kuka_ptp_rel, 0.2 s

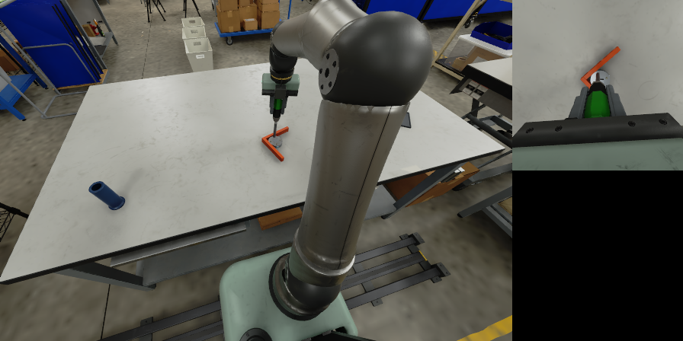R joints 18 16 11 94 -4 67 11, 539 -84 147, 8 -2 -100, -30 -95 0, 27. Torso joints 307. Base. Camera 4 131 551, 58 -15 -80, -25 -97 0

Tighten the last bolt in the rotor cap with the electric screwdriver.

GRIP(0.0)
